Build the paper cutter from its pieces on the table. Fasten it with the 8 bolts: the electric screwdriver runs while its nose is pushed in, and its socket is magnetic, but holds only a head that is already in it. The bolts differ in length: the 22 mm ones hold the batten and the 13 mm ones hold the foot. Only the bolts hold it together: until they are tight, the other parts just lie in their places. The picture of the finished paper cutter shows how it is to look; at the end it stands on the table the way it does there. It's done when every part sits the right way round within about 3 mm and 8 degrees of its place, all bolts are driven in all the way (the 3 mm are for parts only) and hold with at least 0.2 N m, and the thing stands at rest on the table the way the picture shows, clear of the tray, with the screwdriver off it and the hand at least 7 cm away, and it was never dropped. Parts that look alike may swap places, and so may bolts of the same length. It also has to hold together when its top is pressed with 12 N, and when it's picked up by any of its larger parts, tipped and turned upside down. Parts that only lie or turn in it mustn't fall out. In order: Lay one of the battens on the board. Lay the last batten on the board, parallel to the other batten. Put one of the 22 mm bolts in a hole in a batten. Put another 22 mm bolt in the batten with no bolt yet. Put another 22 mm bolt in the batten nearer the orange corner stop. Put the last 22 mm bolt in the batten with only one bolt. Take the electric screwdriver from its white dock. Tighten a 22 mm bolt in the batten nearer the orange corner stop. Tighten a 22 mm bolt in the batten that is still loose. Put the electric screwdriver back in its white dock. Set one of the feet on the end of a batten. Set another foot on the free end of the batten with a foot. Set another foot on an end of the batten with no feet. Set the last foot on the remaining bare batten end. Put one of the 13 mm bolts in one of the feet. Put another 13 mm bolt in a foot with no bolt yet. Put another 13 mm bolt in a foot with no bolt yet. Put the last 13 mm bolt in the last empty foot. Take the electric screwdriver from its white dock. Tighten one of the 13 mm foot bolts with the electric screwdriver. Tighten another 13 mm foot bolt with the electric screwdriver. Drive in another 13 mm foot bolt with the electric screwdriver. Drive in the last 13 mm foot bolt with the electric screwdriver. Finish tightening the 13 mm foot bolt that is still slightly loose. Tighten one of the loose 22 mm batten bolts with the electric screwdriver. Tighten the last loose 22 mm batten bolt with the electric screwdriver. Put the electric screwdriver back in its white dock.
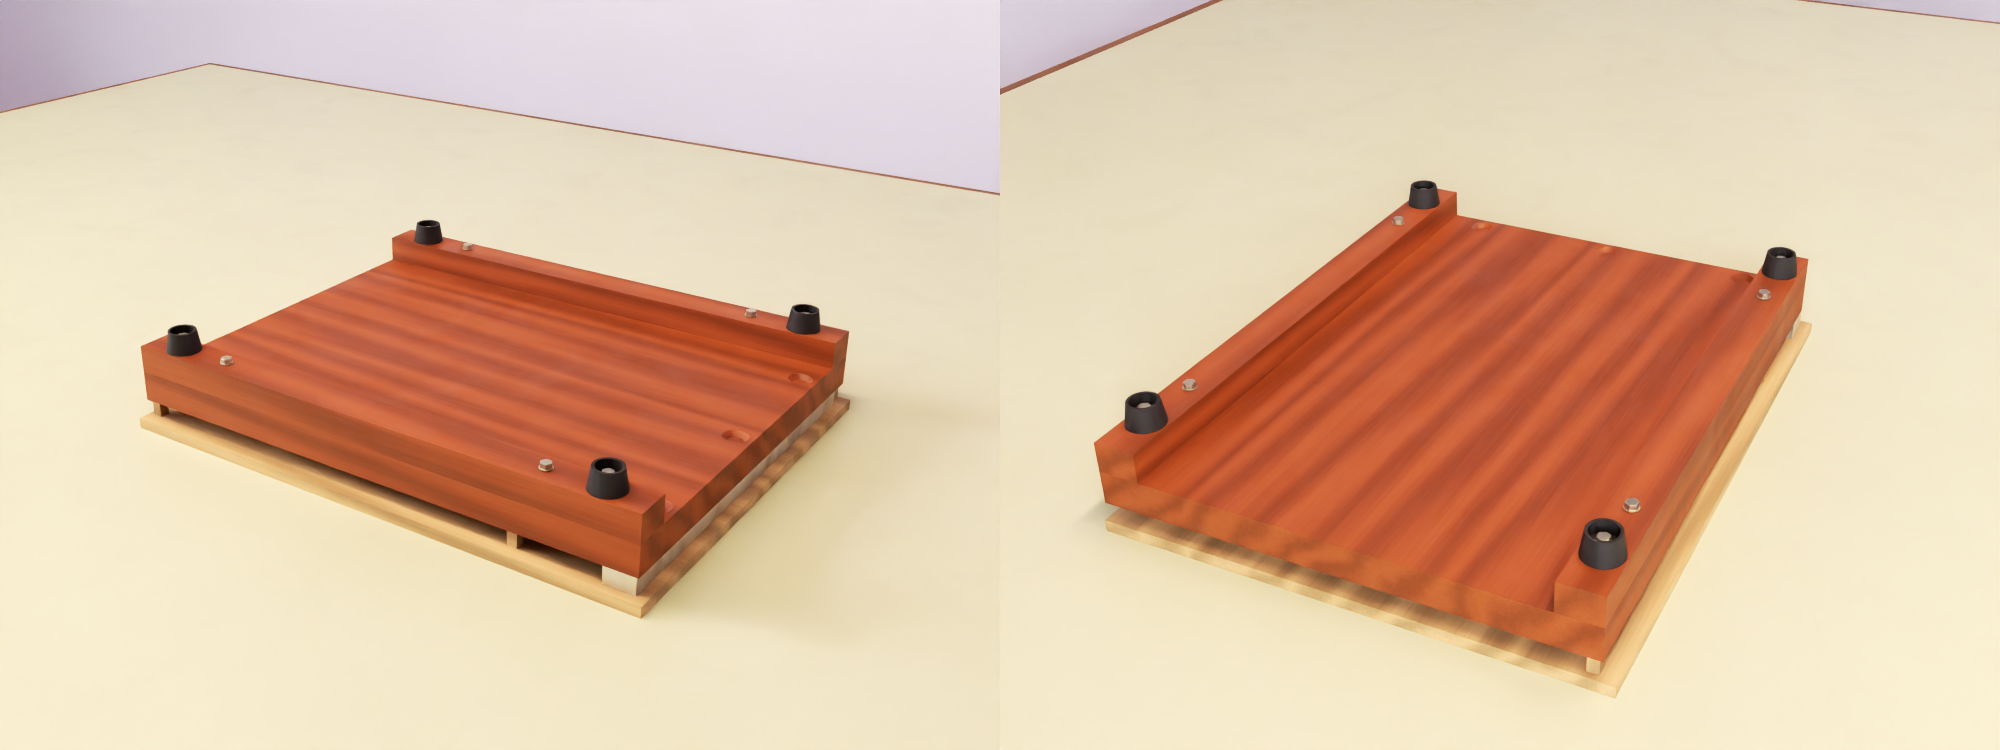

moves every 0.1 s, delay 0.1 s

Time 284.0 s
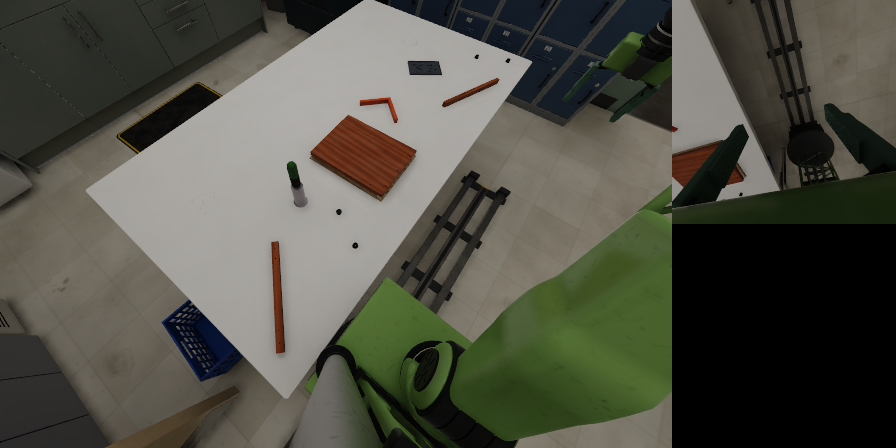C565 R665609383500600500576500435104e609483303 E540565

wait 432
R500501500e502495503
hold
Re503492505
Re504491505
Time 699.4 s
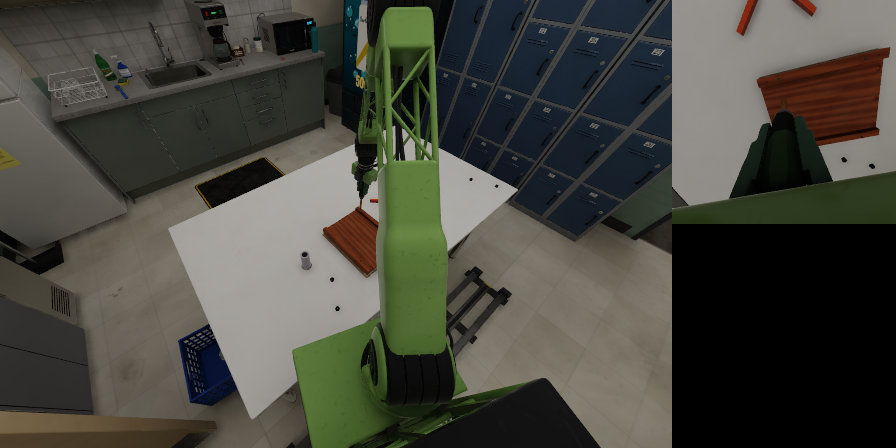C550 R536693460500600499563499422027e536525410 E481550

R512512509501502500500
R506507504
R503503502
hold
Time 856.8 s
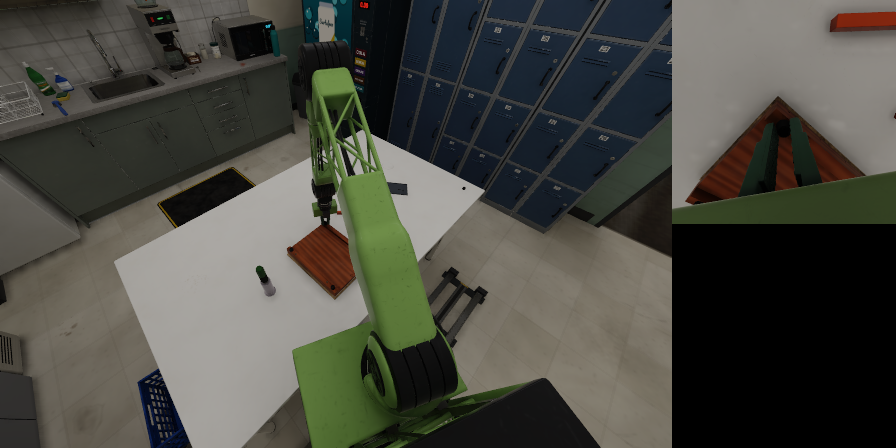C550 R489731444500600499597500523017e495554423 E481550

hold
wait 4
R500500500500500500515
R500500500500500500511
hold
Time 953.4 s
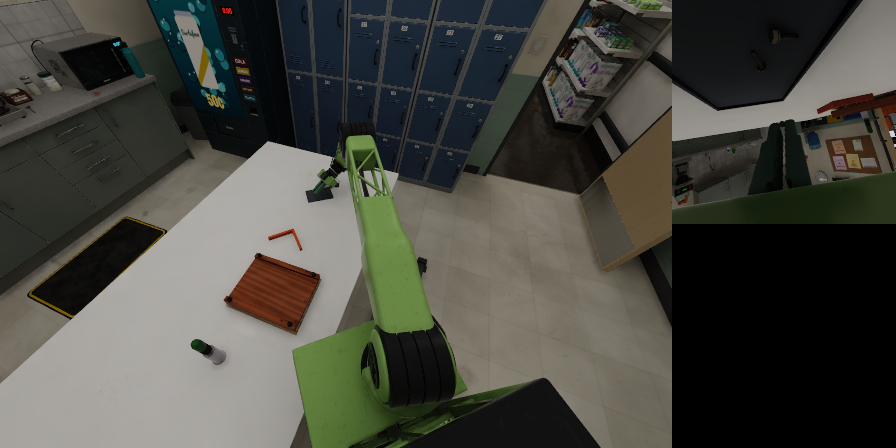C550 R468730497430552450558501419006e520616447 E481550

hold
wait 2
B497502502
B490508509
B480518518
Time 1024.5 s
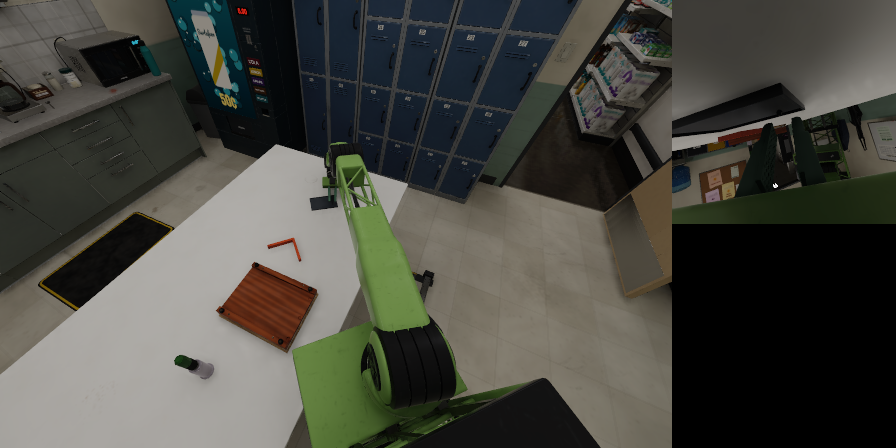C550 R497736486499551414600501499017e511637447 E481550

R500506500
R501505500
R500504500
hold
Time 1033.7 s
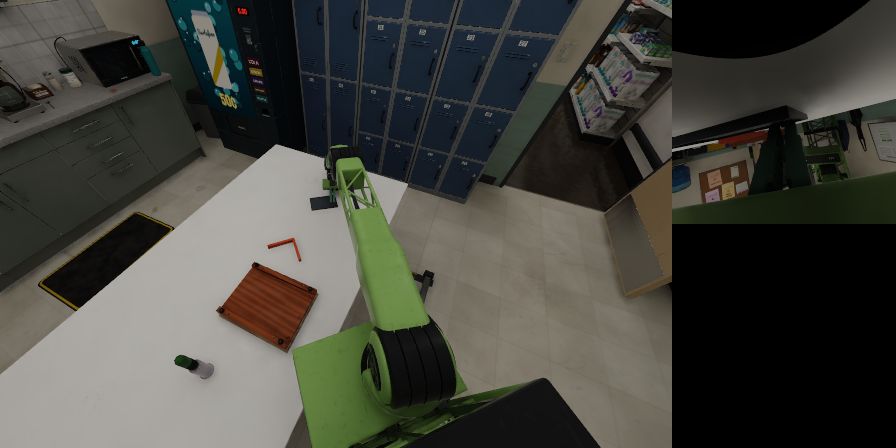C550 R497738485499551414600500499006e511639446 E481550

R500481501
R501482500
R501487499
R500493500
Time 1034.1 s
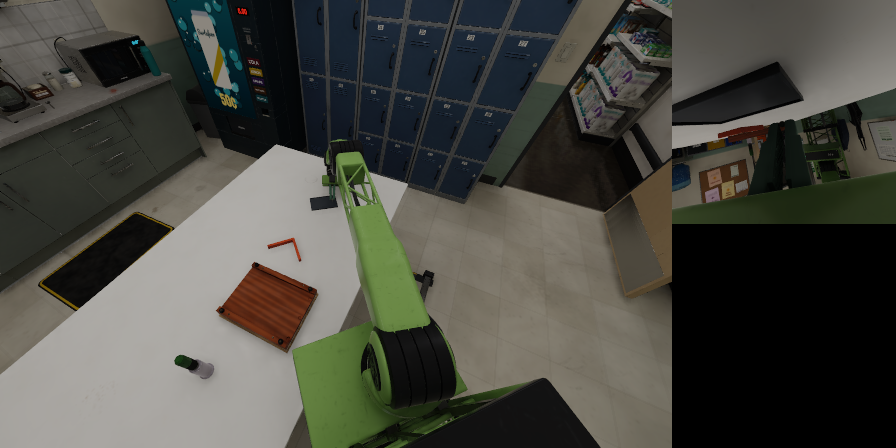C550 R497731486499551414600500499006e511631447 E481550

R500498500
hold
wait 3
B498501503
B493507512
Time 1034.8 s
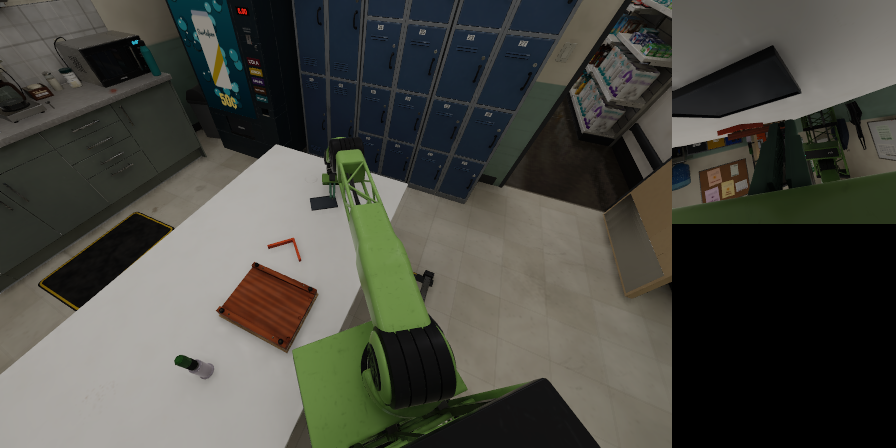C550 R497730486499551414600500499006e511631446 E481550

B486515526
B478523541
B473530553
B469537561
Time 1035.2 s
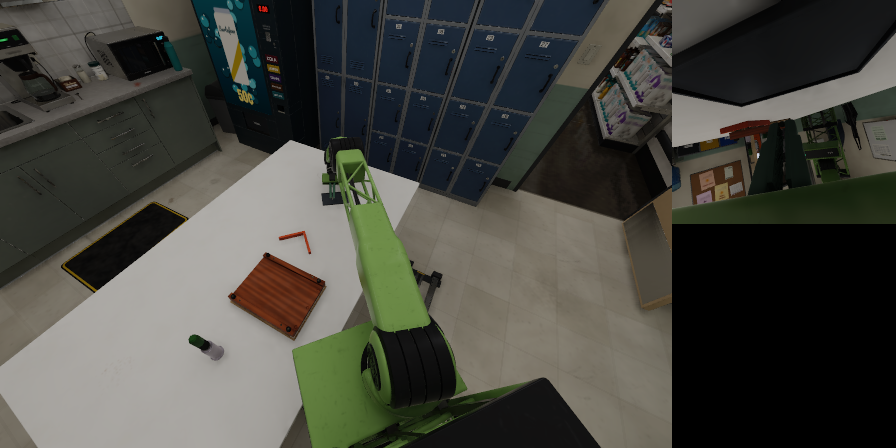C550 R497730486499551414600501499006e511631446 E481550

B468542567
B469546570
B471547570
B475545565
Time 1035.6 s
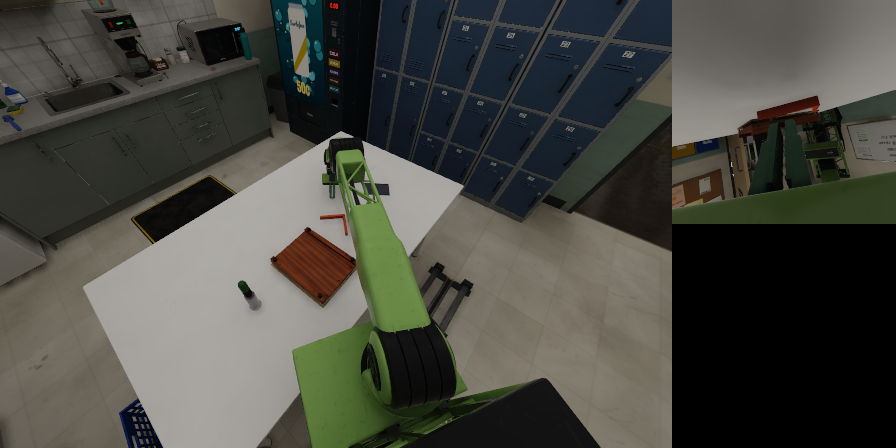C550 R497730486499551414600500499006e511631446 E481550

B481541558
B486535549
B491526538
B495516524
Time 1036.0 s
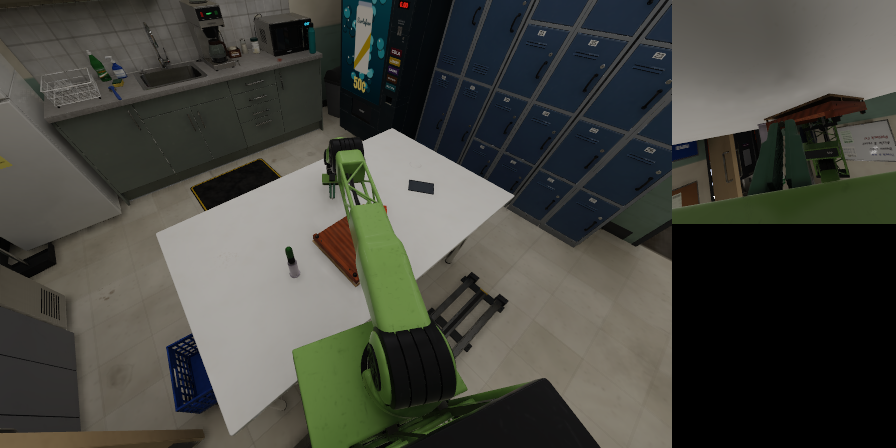C550 R497730486500551414600500500006e508631446 E481550

B498506509
hold
hold
hold
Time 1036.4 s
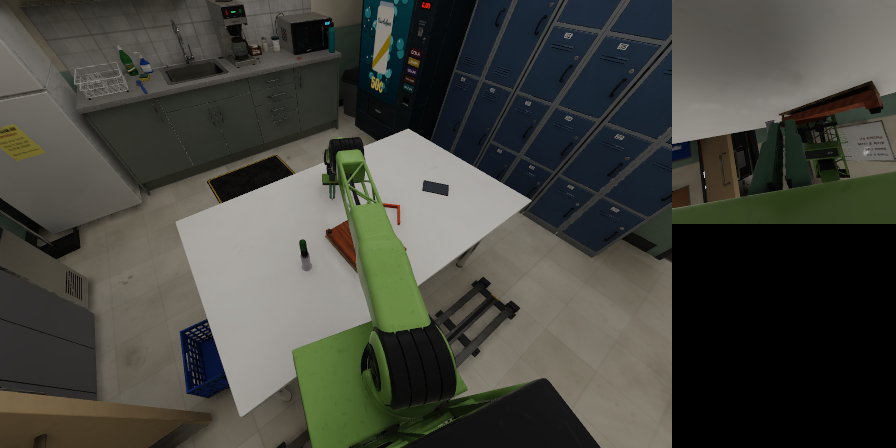C550 R497730486499551414600500499006e511631447 E481550

hold
hold
hold
hold
hold
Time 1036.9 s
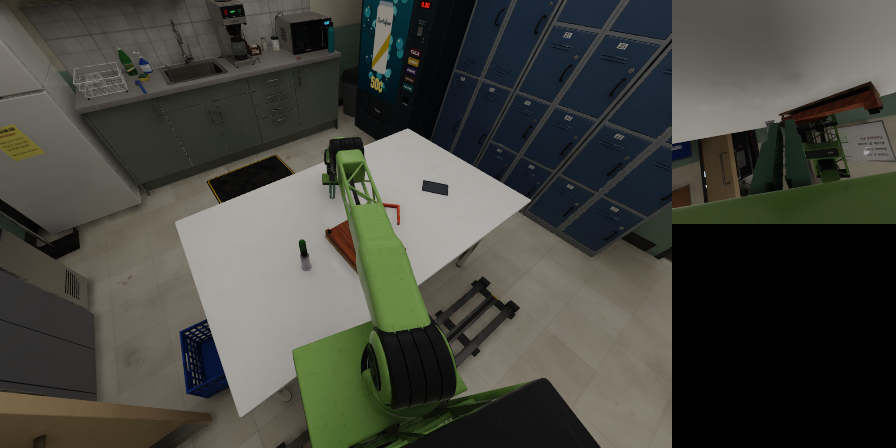C550 R497730486499551414600500499006e511631447 E481550

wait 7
R502498498501502496500
R506496496503504490500
R512493494507507480500
R517490492510511471500
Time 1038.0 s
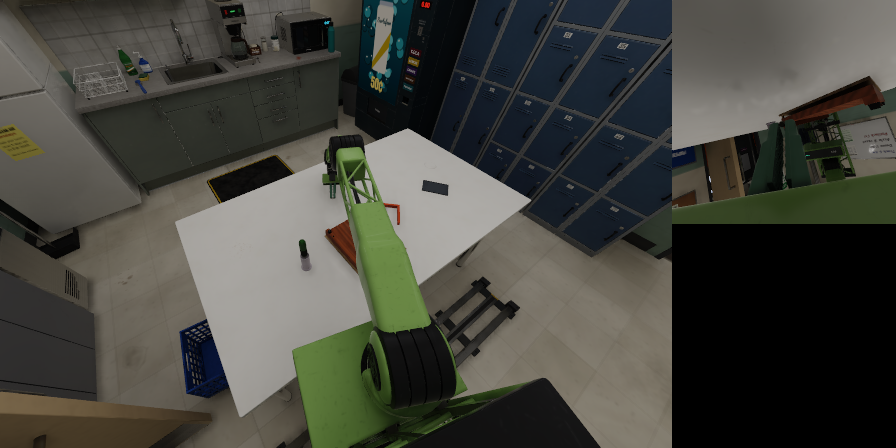C550 R500728484503555416598484492006e511622446 E481550

R521489490513513467500
R524490489516514466500
R524491488518515467500
R523491488519516469500
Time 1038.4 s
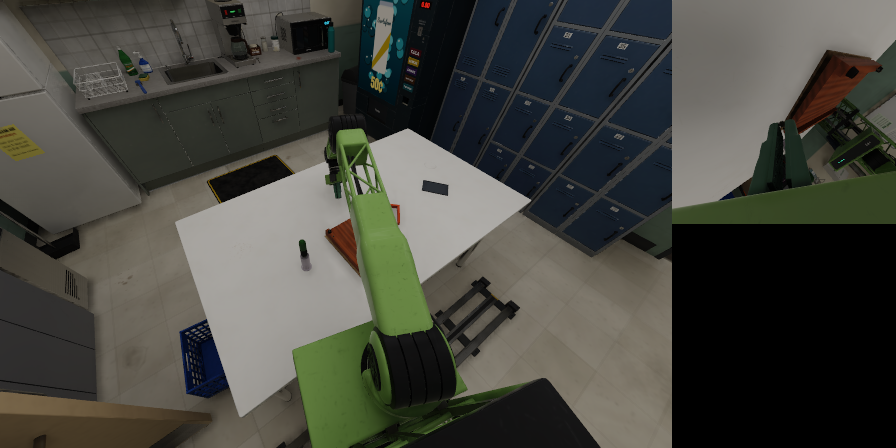C550 R509725479515566426578446468006e511599443 E481550

R522492489520516471500
R521492490521516474500
R520493489522517477500
R520494489523518480500
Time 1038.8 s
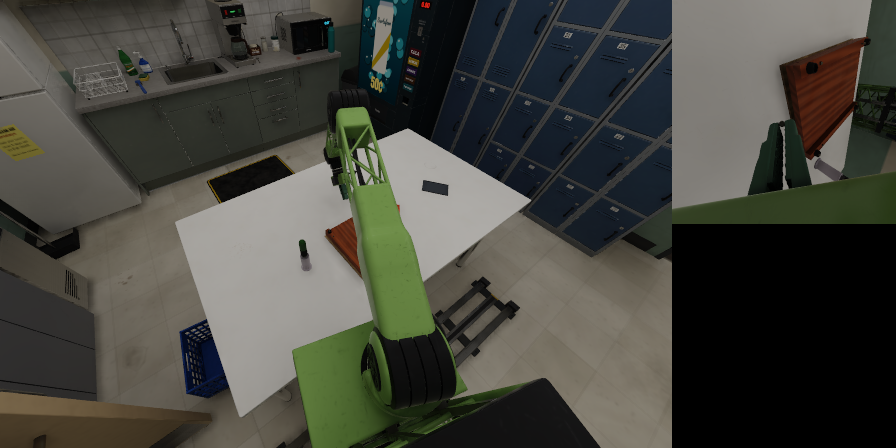C550 R520721473530578445534437430006e511580438 E481550

R519495489523519482500
R520497489523519485500
R519499490522520488500
R519500490522521491500
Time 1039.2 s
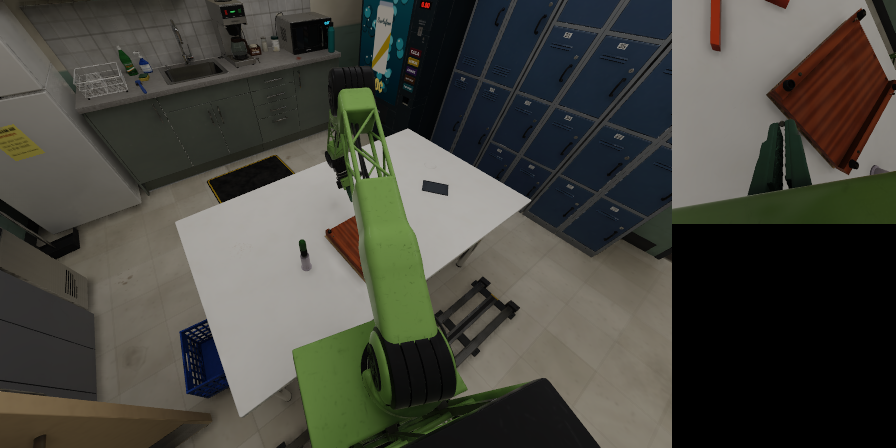C550 R527720469536585462501459409006e514566433 E481550

R518501489522522493500
R517501488521522495500
R514505490518519498500
R511510493513515500500
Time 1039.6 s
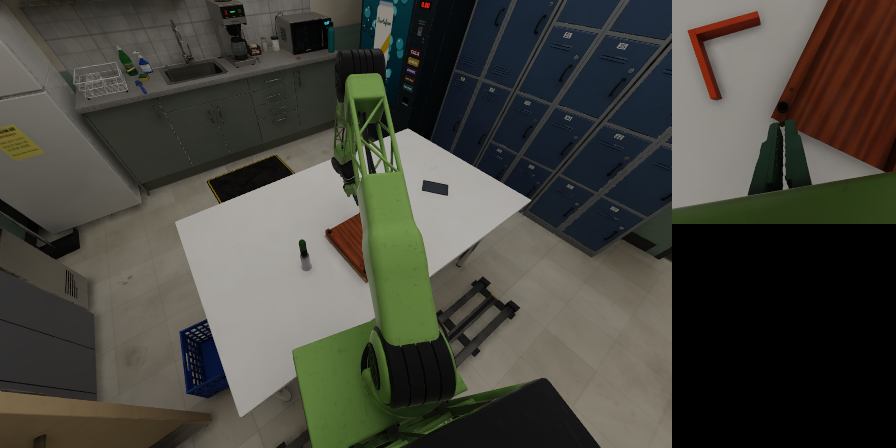C550 R535720464535591479467491406006e519557430 E481550

R507513496507509500500
R504513498503504500500
R501509500
R501504501
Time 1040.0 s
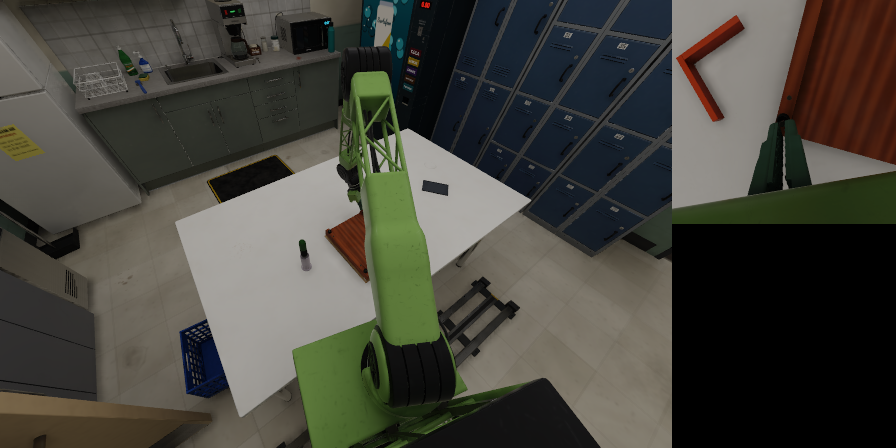C550 R538726462532593484456500410006e521559431 E481550

R500502501
hold
hold
R500499500
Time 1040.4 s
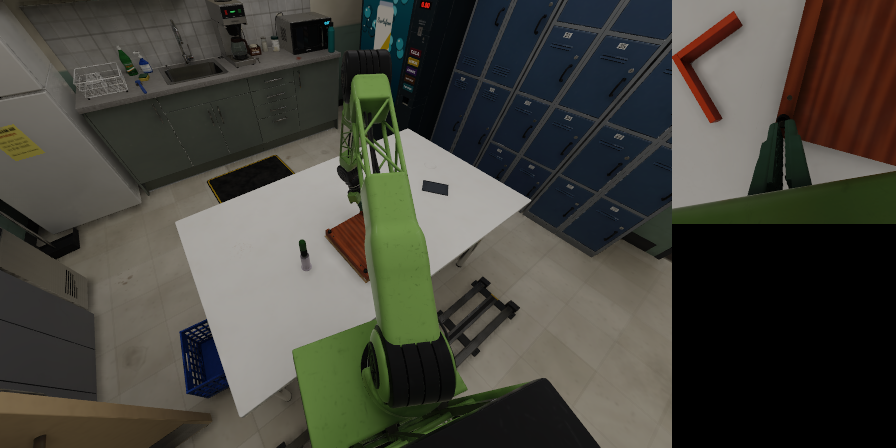C550 R538727462532593484456500410006e521560431 E481550

hold
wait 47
R500501500
R500502500
R500503500
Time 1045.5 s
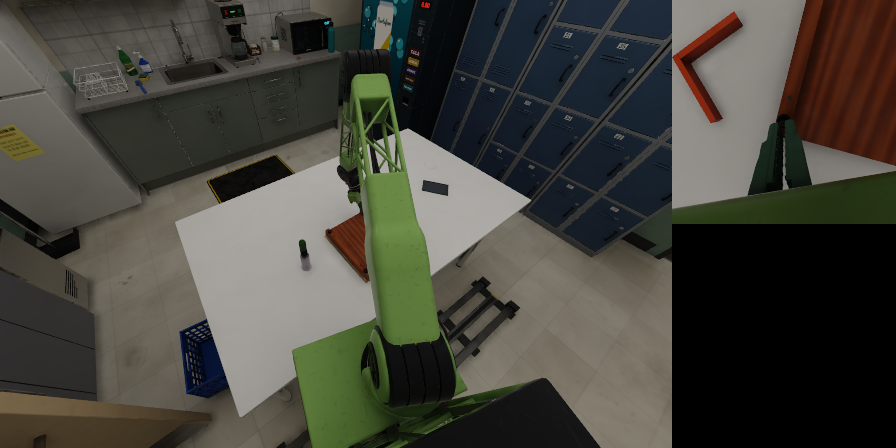C550 R538727462532593484456500410006e521560432 E481550

R500503500
R500503501
R500503501
R499502500
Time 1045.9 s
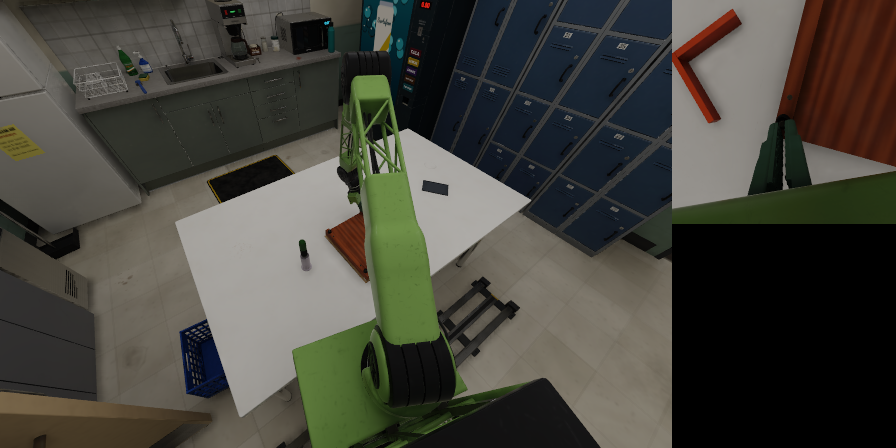C550 R538728463532593484456500410006e521561432 E481550

R500502499
hold
R501501500
hold
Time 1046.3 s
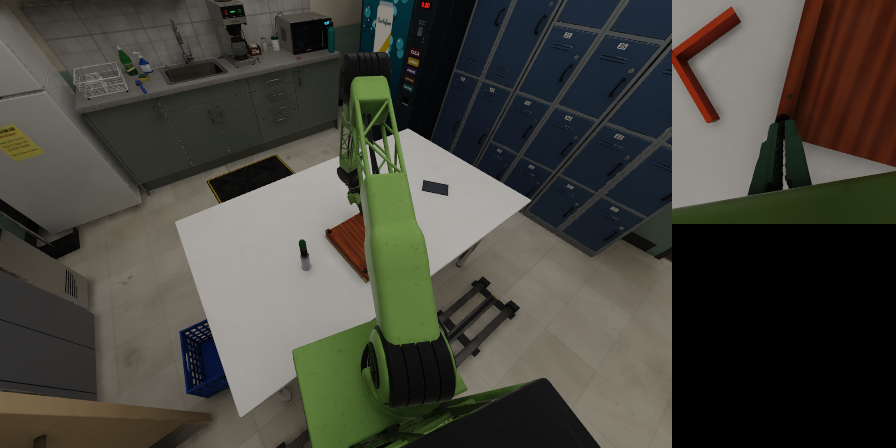C550 R538729462532593484456500410006e521561432 E481550

hold
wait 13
R500501500
hold
hold
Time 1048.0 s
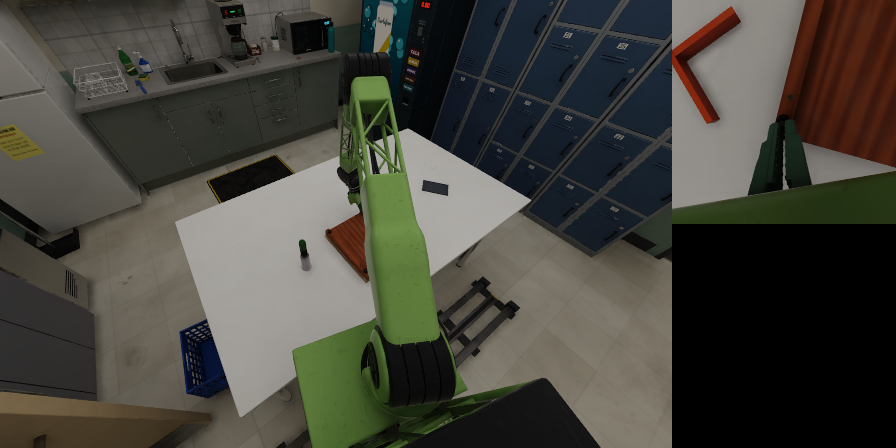C550 R538729462532593484456500410006e521562432 E481550

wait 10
R500500500500500500515
R500500500500500500507
hold
hold
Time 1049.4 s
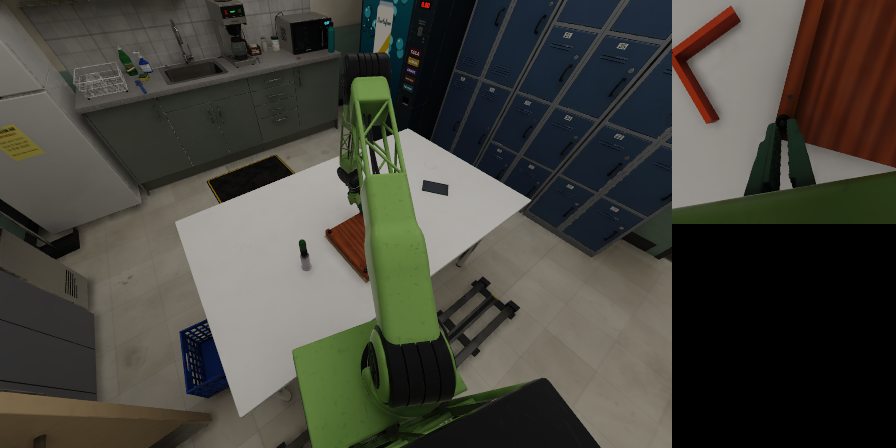C550 R538729462532593484456500410013e521562432 E481550

hold
hold
hold
hold
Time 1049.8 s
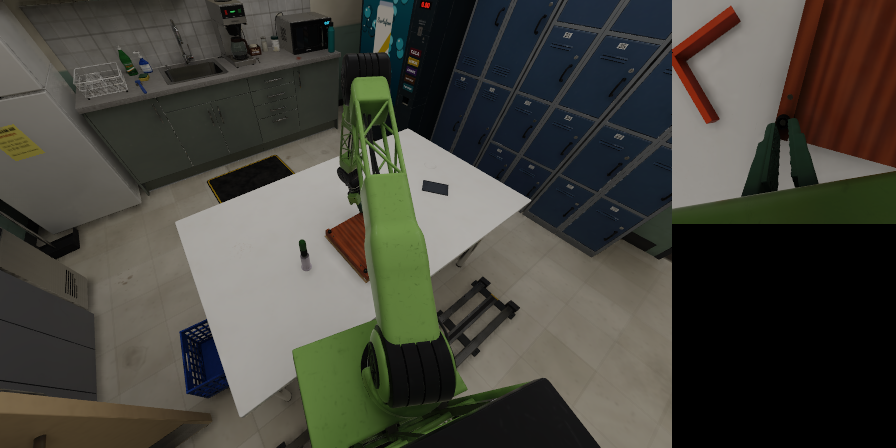C550 R538729462532593484456500410013e521562432 E481550

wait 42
R500497500
R500494500
R496486497500501501500
R491477492501502502500
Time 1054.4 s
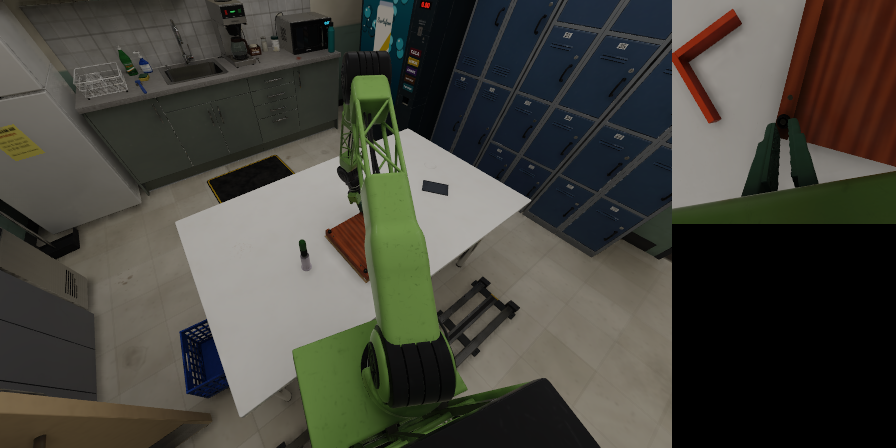C550 R537724461531594484455500411013e521559431 E481550

R483472483501505503500
R475472474501507504535
R470473471502508505500
R470473469502509505500
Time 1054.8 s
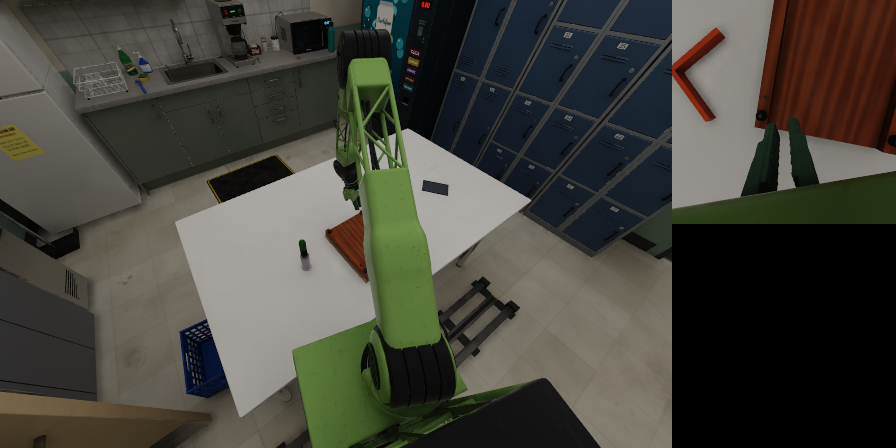C550 R525712450524596484446499416035e517545423 E481550

R470474467502509505500
R469474466502509505500
R469473465502509505500
R467475465502509505500
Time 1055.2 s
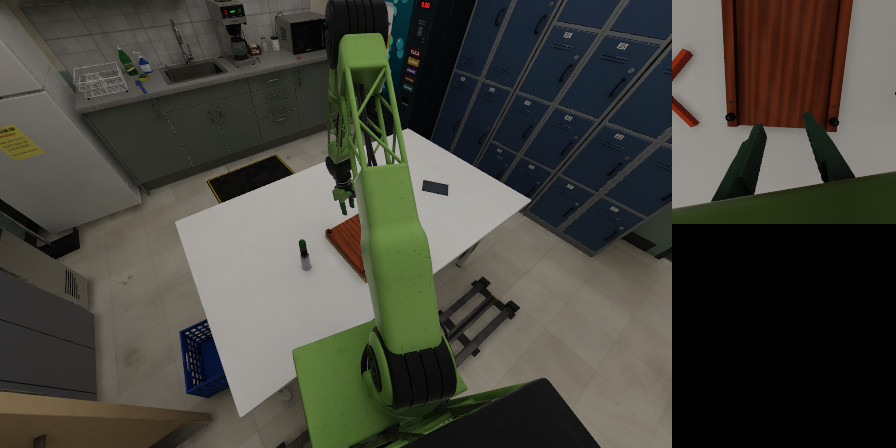C550 R512700435515598485435499424048e510530412 E481550

R467477466502509504500
R467477467502509504500
R467480465502508504500
R467483463502508504500
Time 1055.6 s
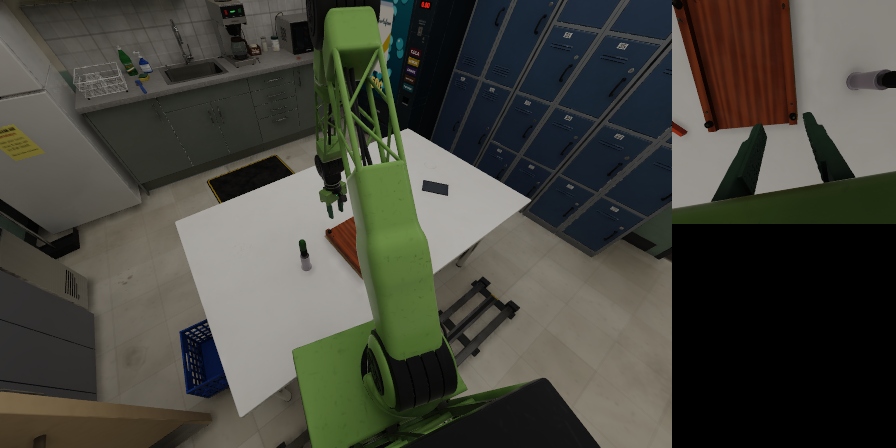C550 R498692422508599488427498432048e501518400 E481550

R466485465502506504500
R467486466503503503500
R467489466504498503500
R468491465504494503500
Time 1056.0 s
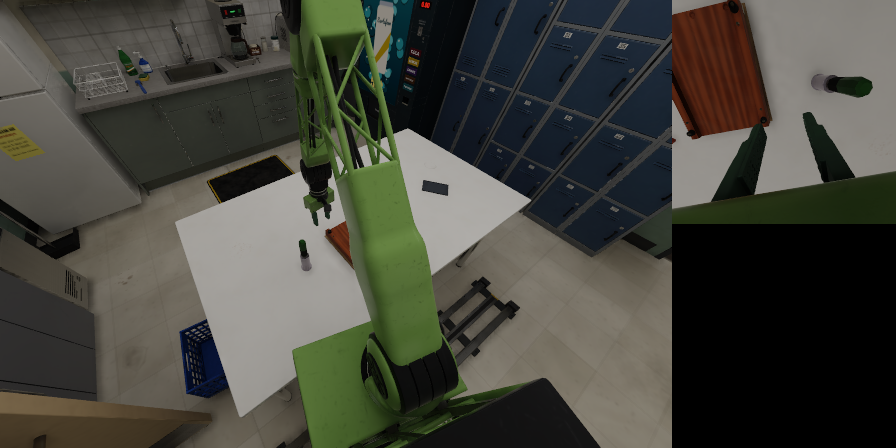C550 R482685405503600494425498434048e491510388 E481550

R469492465504492502500
R469494465504491502500
R474500473503493502500
R483507483502495502500
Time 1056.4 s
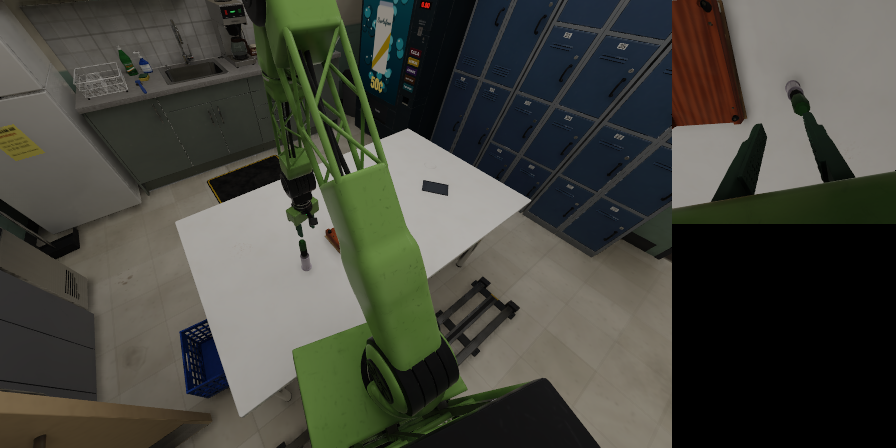C550 R470684393501600499433500426048e479506378 E481550

R491511492
R496511497
R499508500
R500504501
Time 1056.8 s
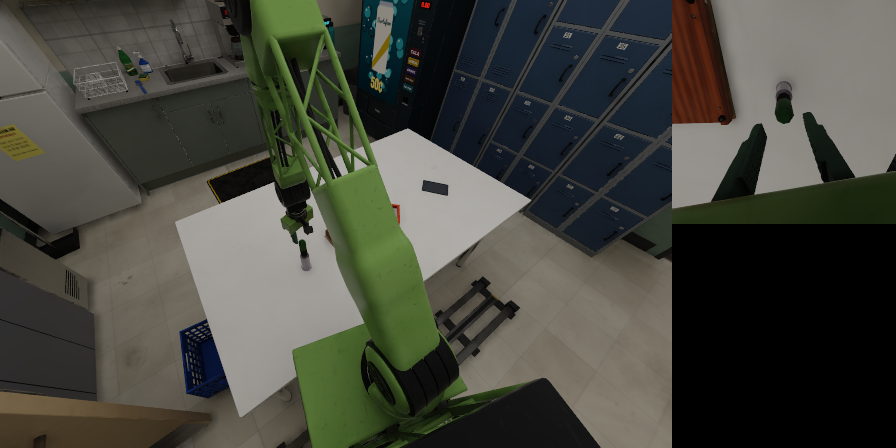C550 R468688390500600500434500425048e474510380 E481550

R500501500
R500500500
hold
hold
hold
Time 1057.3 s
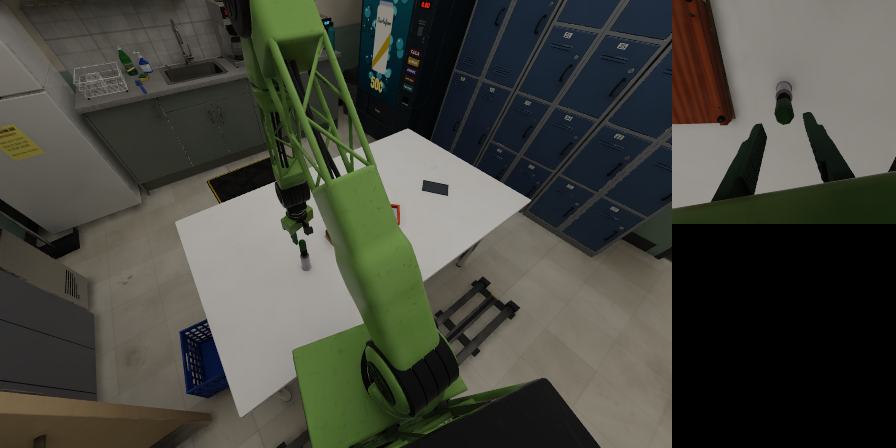C550 R468688390500600500434500425048e474510380 E481550

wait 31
R500502500
R500506500
R500512499
R500521499501500500500
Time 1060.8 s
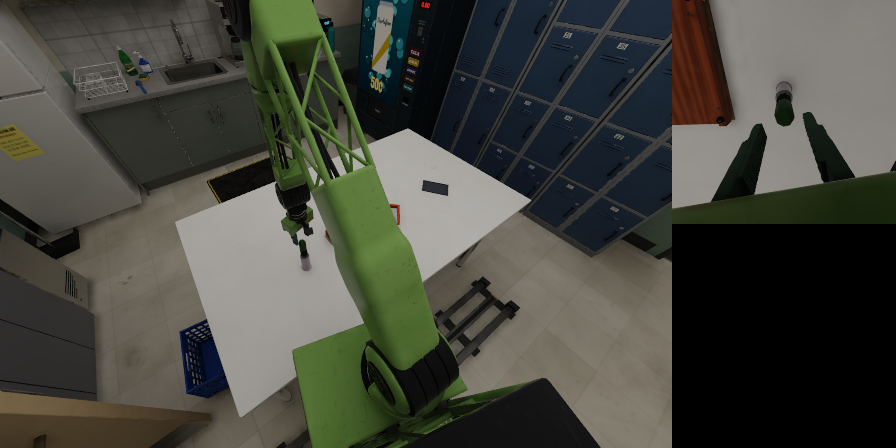C550 R468692390500600500434500425048e472513382 E481550

R500529499
R500534500
R501533500
R501528501
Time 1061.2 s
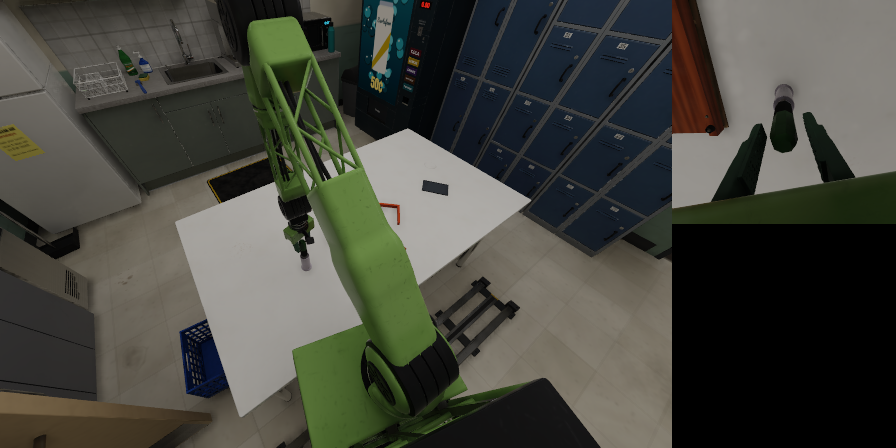C550 R468705390500600501434501425048e466526392 E481550

R500521501
R499515500
R500510499
R500505500
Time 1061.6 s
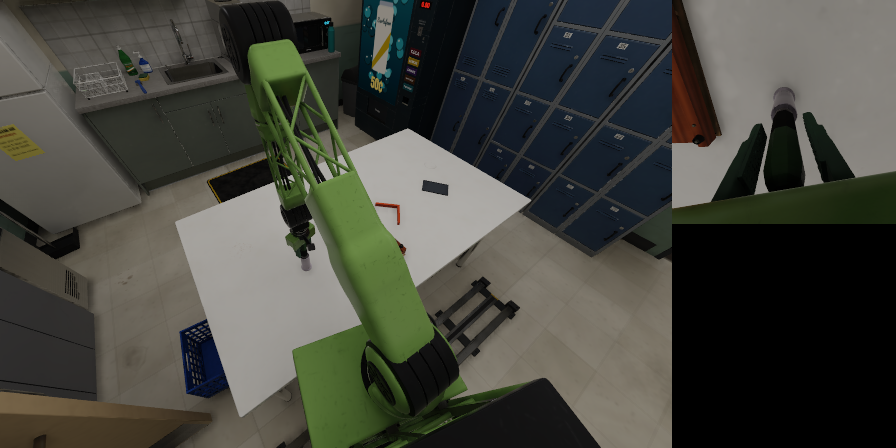C550 R468713390500600501434501425048e463534397 E481550

R500502500
hold
R500500499500500500460
R500500500500500500460
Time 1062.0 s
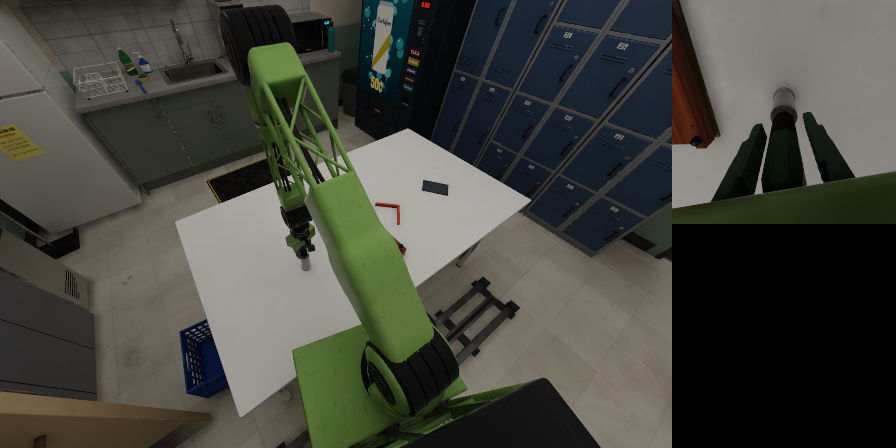C550 R468713390500600501434501425045e463534397 E481550

R500500500500500500460
R500500500500500500470
hold
hold
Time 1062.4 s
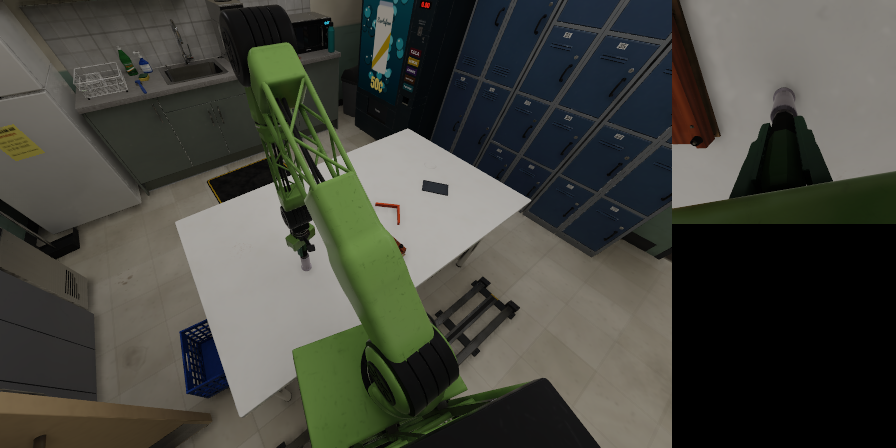C550 R468713390500600501434501425027e463535397 E481550

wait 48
R500498499
R500492499
R500485499
R500477500
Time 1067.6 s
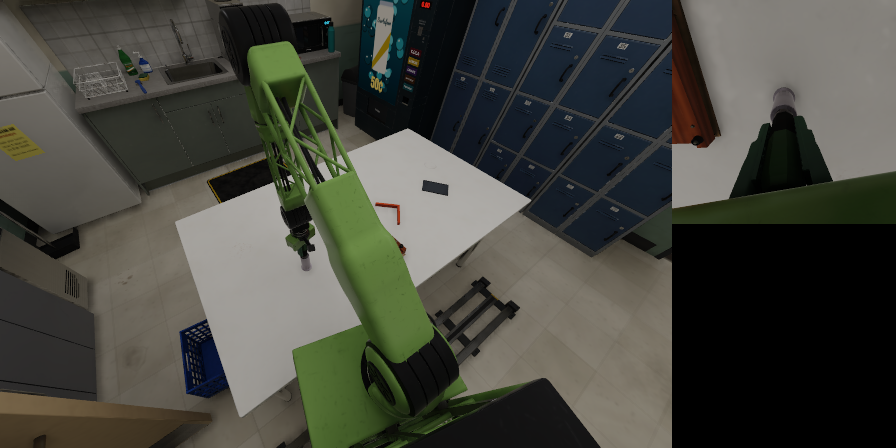C550 R468711390500600501434501425027e464531395 E481550

R499470501
R500465500
R501464500
R504466504500499500500
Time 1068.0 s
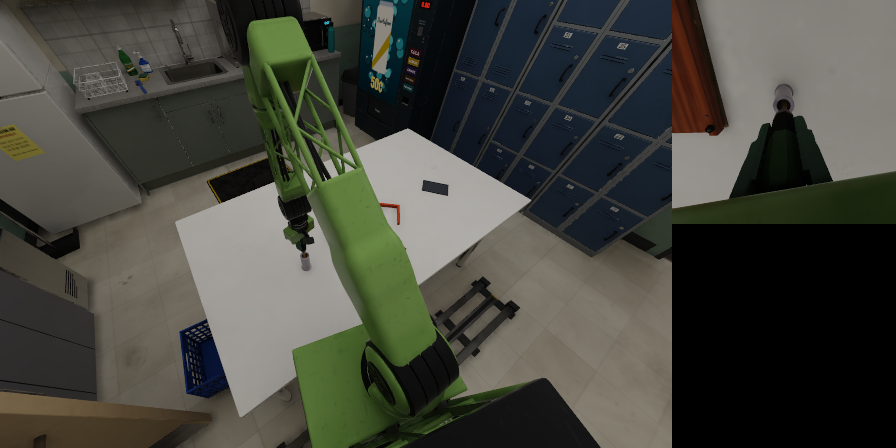C550 R468695390500600501434501425027e470517385 E481550

R507469511500498501500
R514476522500496501500
R521486533501494500500
R525494541501493500500
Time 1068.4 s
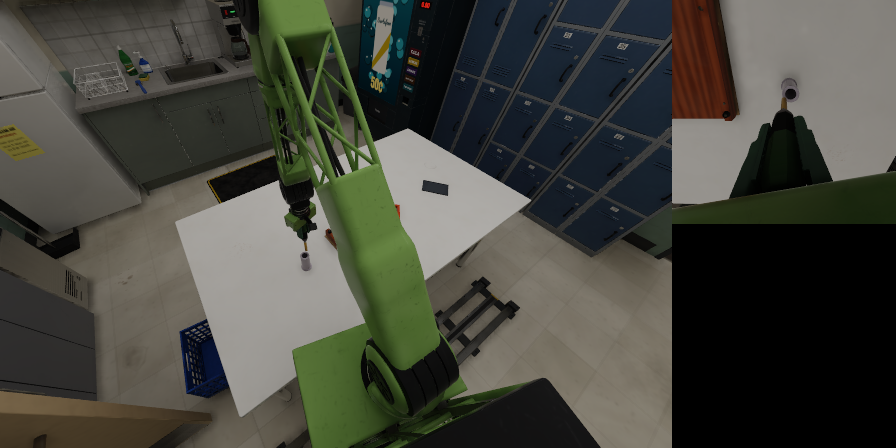C550 R473685397499600501438500421027e483508382 E481550

R528499543500492500500
R529504543500492500500
R528510542500491499500
R525514539500491499500
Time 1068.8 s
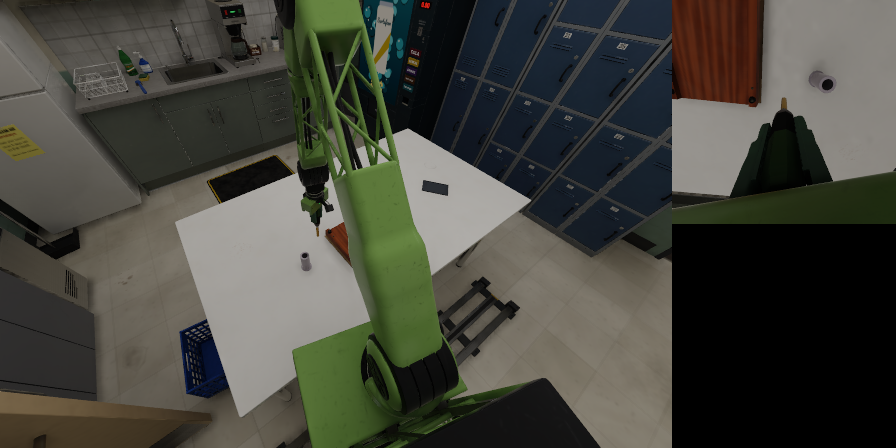C550 R485686416499600501448500414027e496511392 E481550

R523516534499492499500
R518517524499494499500
R510516513500497500500
R504511504
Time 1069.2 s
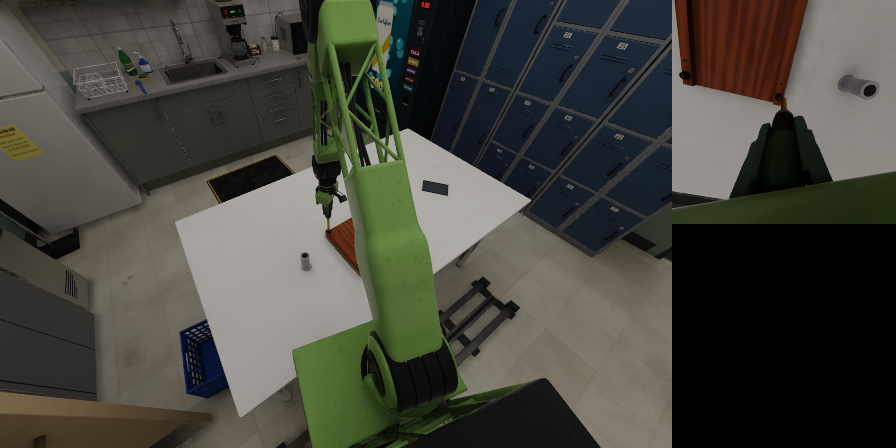C550 R494694428500600499458499409027e502519401 E481550

R502504500
R500501499
hold
hold
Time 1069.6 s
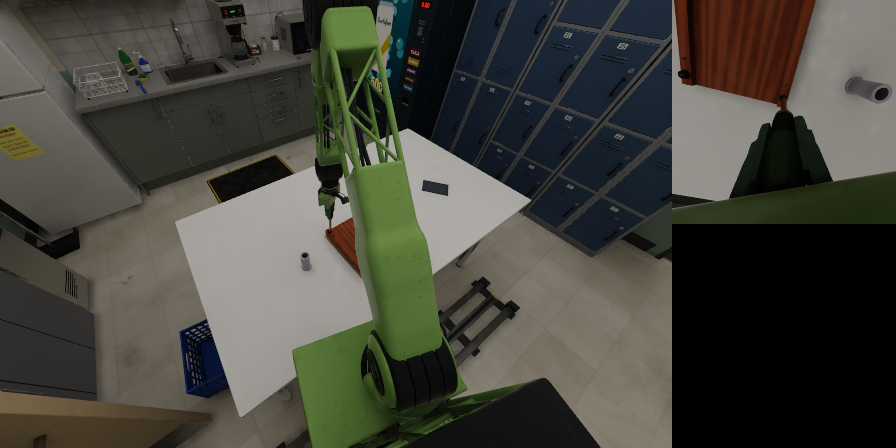C550 R495696429500600500458500409027e502521402 E481550

hold
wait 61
R500500501
R499502502
R499504503
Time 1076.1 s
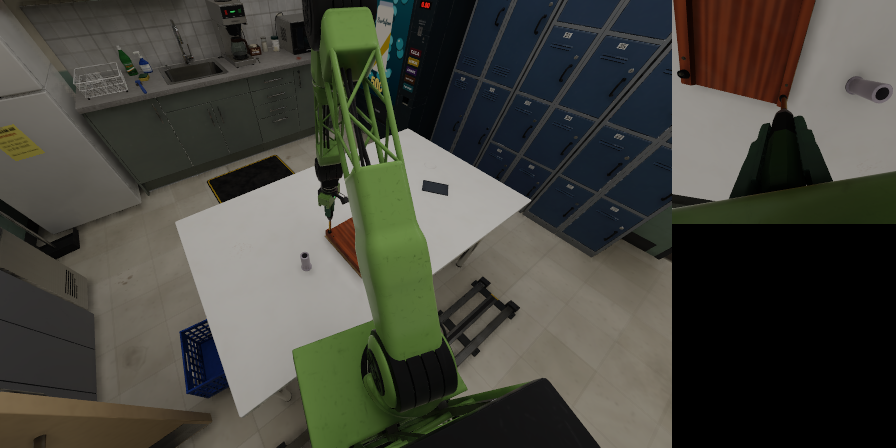C550 R495697429500600500458500409027e502521403 E481550

R498505503
R498505502
R498503501
R499502500
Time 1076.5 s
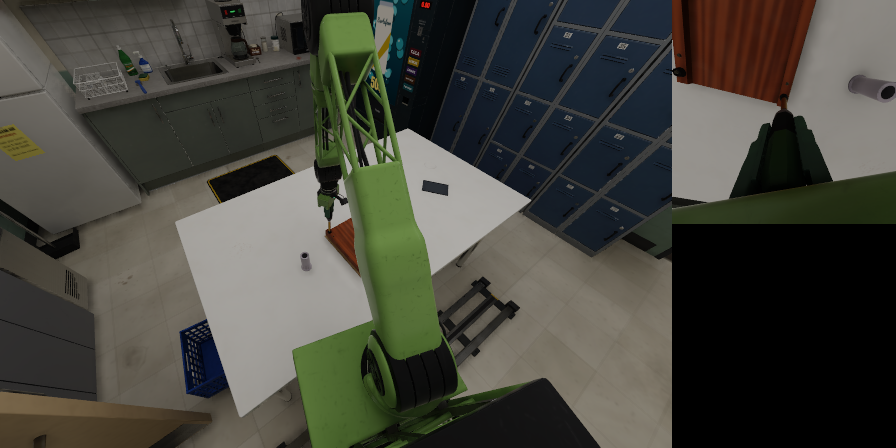C550 R494699430500600500458499409027e501523404 E481550

R500501500
R500501501
hold
R500501500
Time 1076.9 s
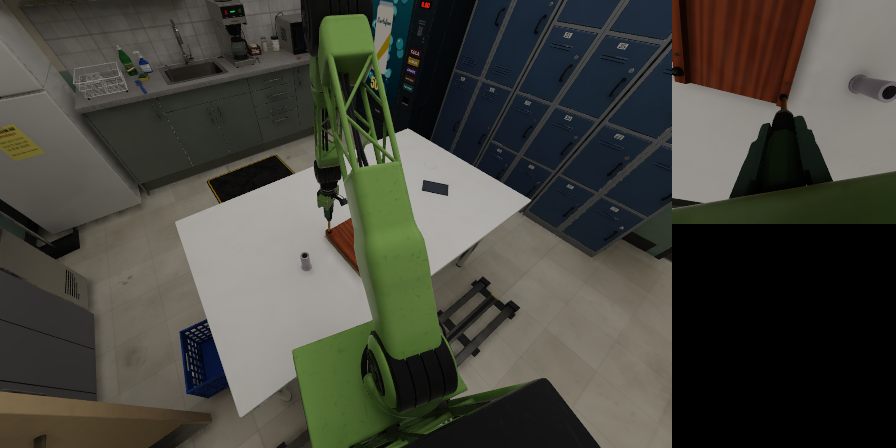C550 R494700430500600499458499409027e501524405 E481550

hold
hold
hold
hold
